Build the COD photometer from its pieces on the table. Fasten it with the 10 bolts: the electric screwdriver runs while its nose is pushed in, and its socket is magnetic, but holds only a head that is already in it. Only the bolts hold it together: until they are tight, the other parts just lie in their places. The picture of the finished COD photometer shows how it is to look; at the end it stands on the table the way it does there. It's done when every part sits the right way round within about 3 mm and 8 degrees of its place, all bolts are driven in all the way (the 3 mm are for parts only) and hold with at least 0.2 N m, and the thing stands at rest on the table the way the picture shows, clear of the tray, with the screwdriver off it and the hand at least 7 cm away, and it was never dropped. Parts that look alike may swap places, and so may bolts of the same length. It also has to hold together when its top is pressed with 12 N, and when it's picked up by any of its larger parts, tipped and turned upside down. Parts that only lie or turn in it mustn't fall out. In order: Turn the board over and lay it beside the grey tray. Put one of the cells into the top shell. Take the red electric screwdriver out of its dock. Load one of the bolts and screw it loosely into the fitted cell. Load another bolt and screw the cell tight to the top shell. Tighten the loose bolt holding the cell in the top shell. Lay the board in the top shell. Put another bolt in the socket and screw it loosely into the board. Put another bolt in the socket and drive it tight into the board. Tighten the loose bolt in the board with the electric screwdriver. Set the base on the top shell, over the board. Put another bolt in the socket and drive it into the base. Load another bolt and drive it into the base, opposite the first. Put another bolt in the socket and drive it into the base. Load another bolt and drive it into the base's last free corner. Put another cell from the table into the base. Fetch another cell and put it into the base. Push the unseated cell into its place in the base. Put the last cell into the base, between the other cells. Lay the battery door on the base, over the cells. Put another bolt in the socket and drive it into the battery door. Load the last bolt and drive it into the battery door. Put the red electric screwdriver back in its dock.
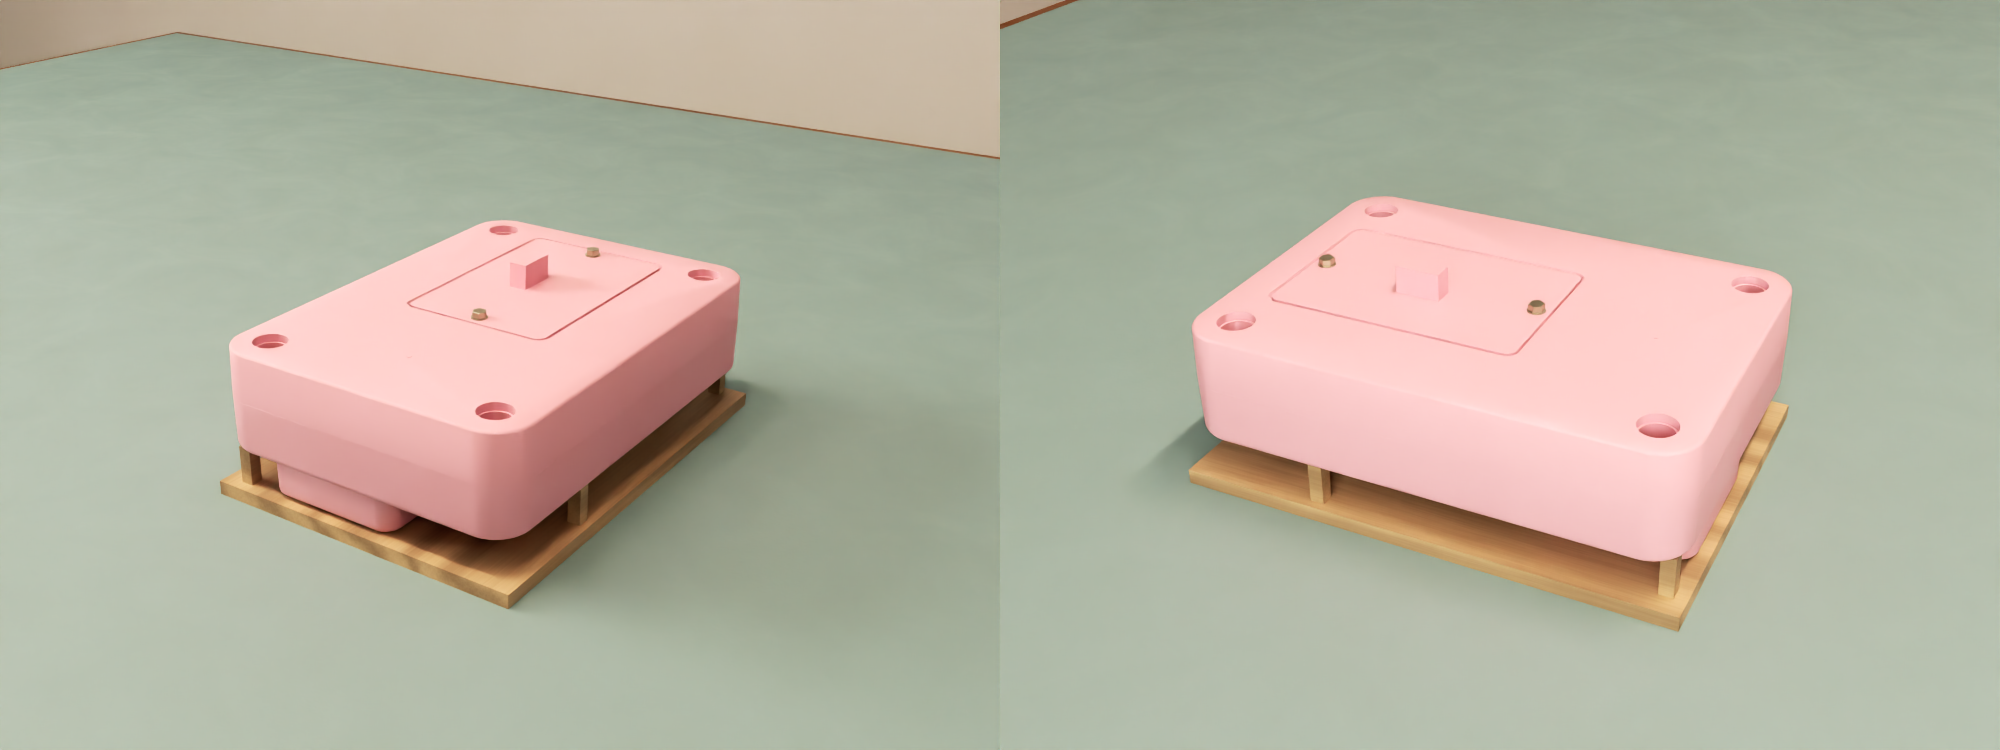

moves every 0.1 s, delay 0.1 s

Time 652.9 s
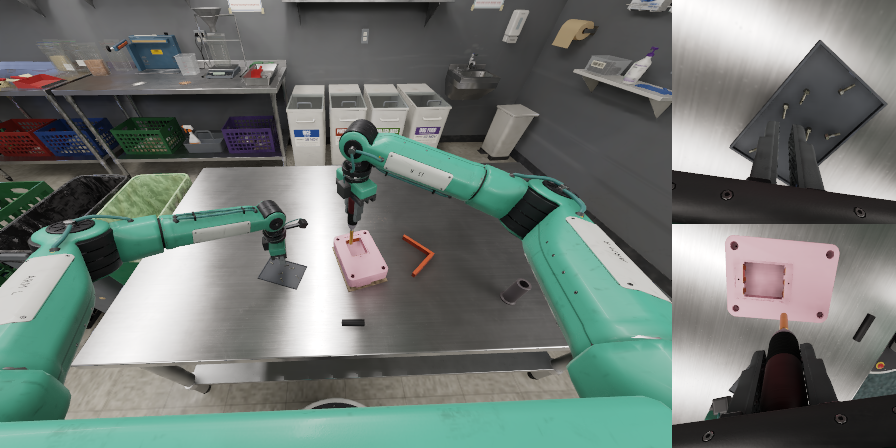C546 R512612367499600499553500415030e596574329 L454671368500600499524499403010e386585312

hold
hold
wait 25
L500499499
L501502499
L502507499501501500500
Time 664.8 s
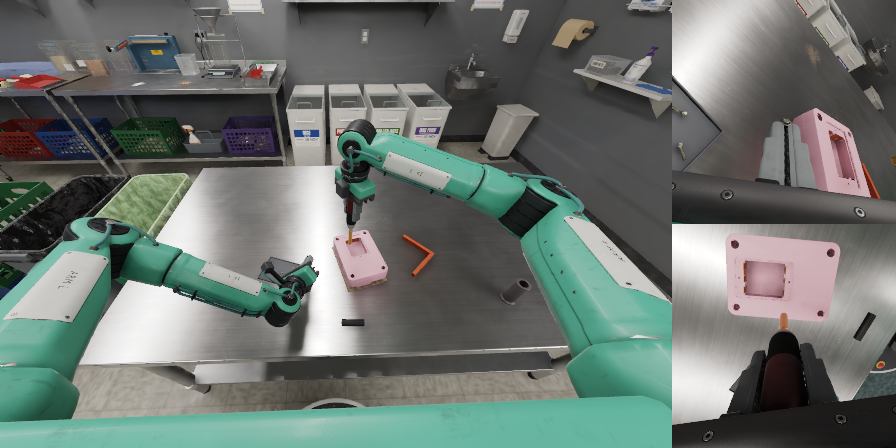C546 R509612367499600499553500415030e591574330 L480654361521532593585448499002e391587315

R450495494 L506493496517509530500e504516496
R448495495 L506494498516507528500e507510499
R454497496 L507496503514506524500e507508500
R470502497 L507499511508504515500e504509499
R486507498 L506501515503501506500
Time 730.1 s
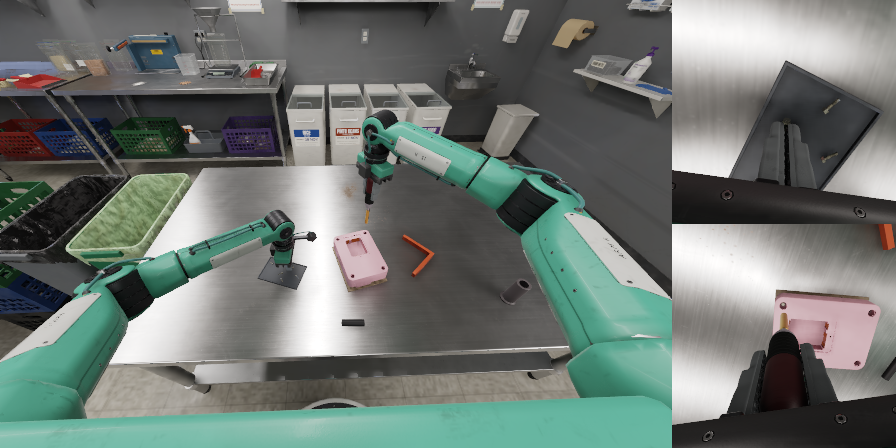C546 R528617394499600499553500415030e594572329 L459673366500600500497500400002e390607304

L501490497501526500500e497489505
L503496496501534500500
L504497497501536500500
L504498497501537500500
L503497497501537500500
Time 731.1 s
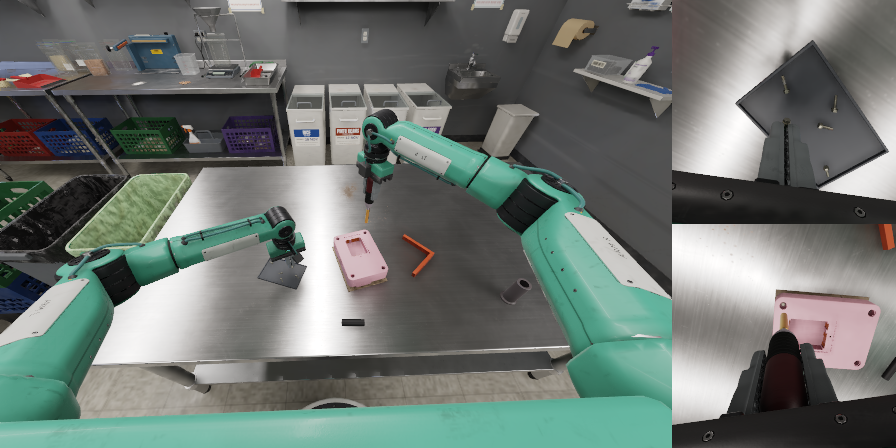C546 R528617394499600499553500415030e594572329 L462669364501600505404502472002e387598307

L504496498503537502500
L504496498503537502500
L505497497504537502500
L505497497505536503500
L505497496505537504500e500491505
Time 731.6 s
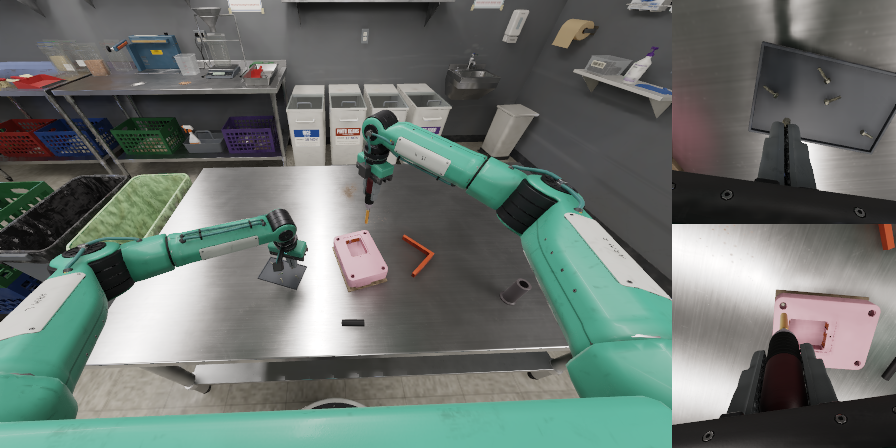C546 R528617394499600499553500415030e594572329 L465668363502599511408498538002e386594309

L505496497505536504500
L504496498505536504500
L504496498505537504500
L504497498506536505500e500489503
L505497498507536506500
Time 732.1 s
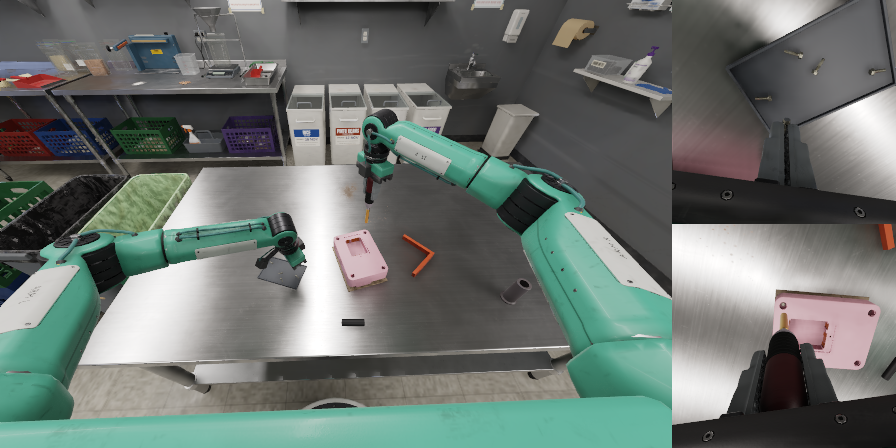C546 R528617394499600499553500415030e594572329 L467667362504598518451486586002e385589310

L506496498508536506500
L505496497509535507500
L505495498510535508500
L505495498510535509500e500488505
L505496498511534509500
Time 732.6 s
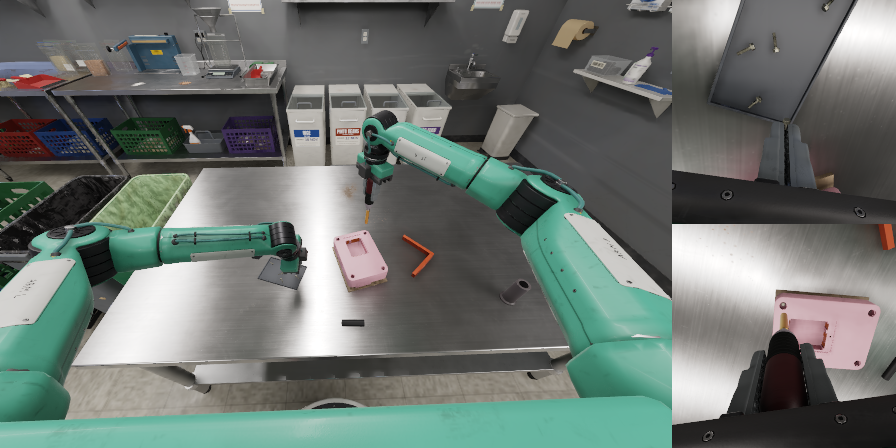C546 R528617395499600499553500415030e595572329 L469665361506595531516469594002e384584312

L505496498512533510500
L505495499513532511500
L506494498514531512500e504488505
R499498498 L507494498515531513500
R491498492 L507493498517529514500
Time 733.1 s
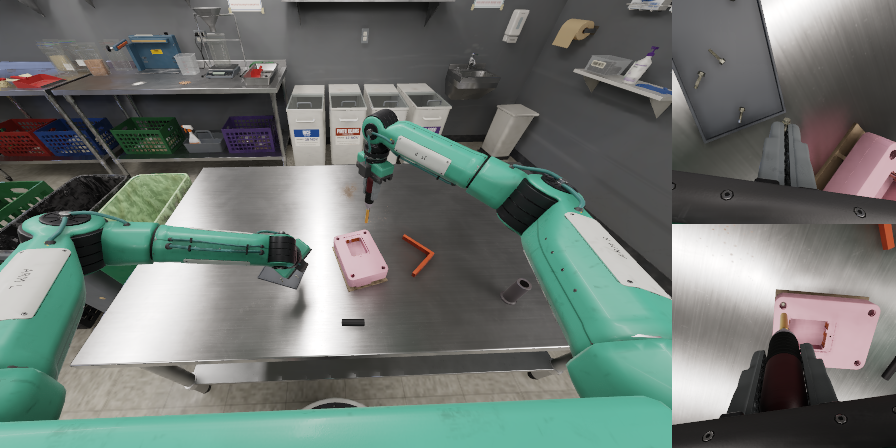C546 R528617394499600499553500415030e594572329 L472663361510587548570459558002e384577313

R480498485 L508492497519528515500
R468495477500500499500 L508491497521526516500
R462493471 L508491498523524516500
R457492468 L509490499525521516500
R457492469 L509489498527518515500
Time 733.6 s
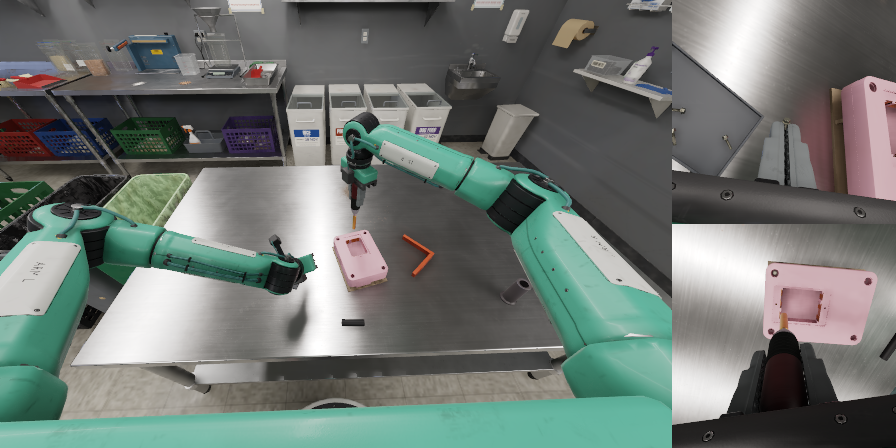C546 R512615383500600499552500415030e588572331 L476659361515567573596472505002e387577315

R456490469 L510488498531515514500e514513505
R456488470 L511488498533512512500e513524501
R455489469 L512487499533508509500e510535496
R457492470 L510488502530504505500e508539492
R469500477 L508493510520502502500e505531491
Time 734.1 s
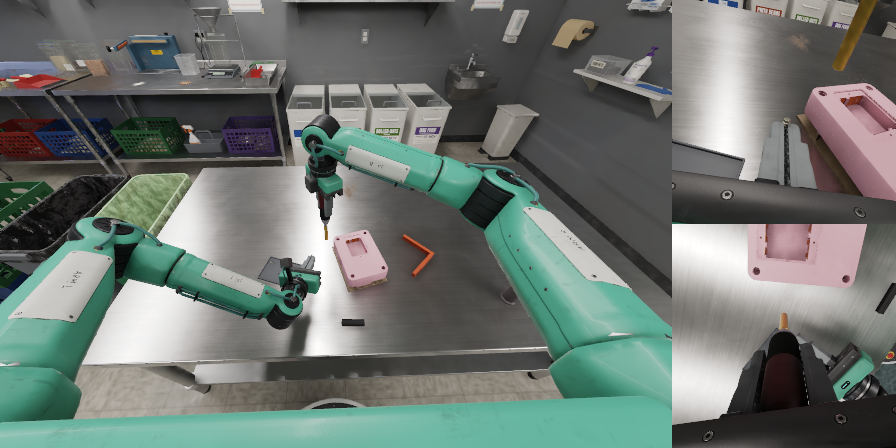C546 R488611367500600499553499415030e574571334 L482653361522523595598498478002e393589315

R482507486 L506498517509500500500
R494508494 L504501513
L503500505
L501499500500500500500
hold
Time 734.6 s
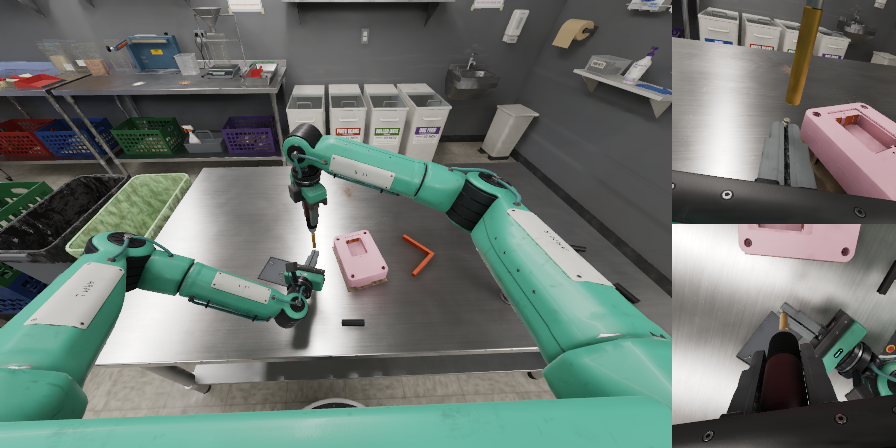C546 R483614364500600499553499415030e570573334 L484653366522515596597500478002e394594314

hold
hold
hold
hold
hold
L500499499
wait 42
R500500499
R500505501
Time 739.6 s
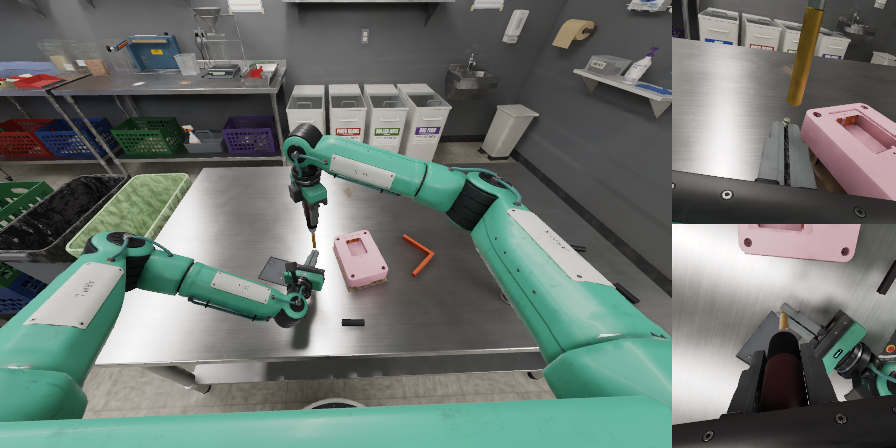C546 R483614364500600499553499415030e570573334 L484653366522515596598500478002e394594314

R500508502
R501509502
R501507501
hold
hold
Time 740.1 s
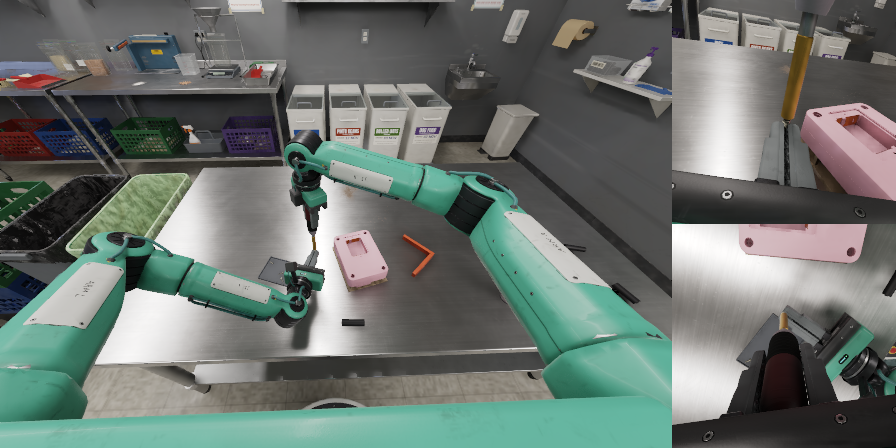C546 R483618365500600499553499415030e570575334 L484653366522515596598500478002e394594314

hold
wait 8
R501500499
R501502499
R501504499
R501506499
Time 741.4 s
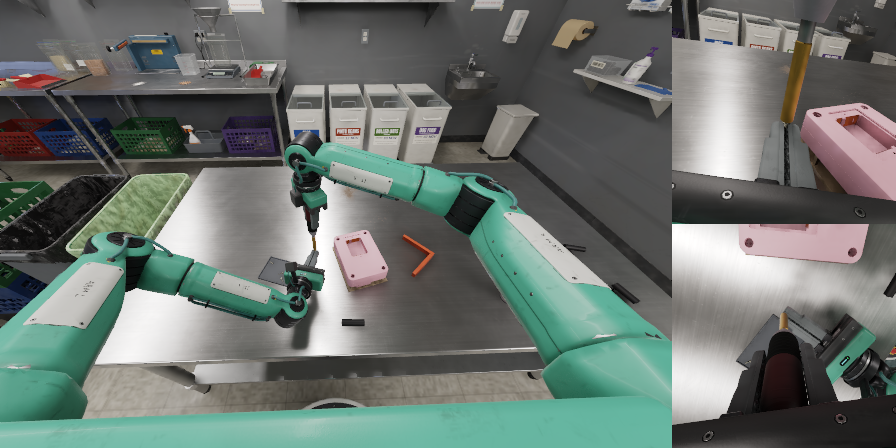C546 R483619366500600499553499415030e570576334 L484653366522515596598500478002e394594314

R501507499
R500508499
R500506499
R500504499
R500499499
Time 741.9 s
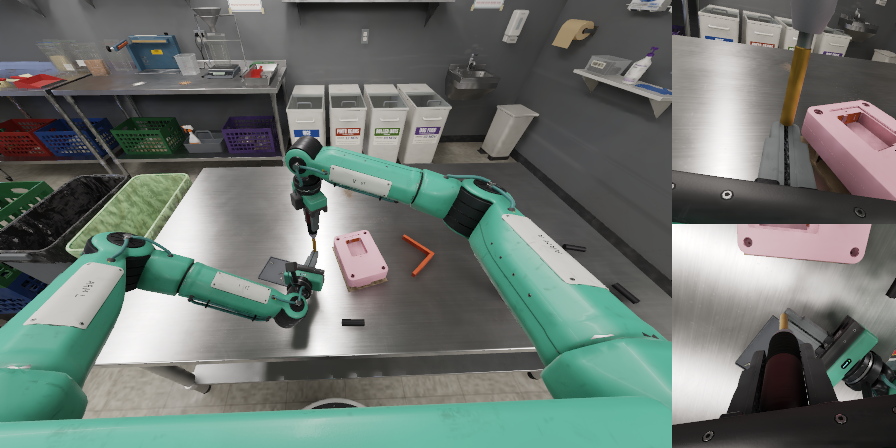C546 R483621366500600499553499415030e570577334 L483654366522516596598500478002e394594314

R500496499
R500496499
hold
hold
hold
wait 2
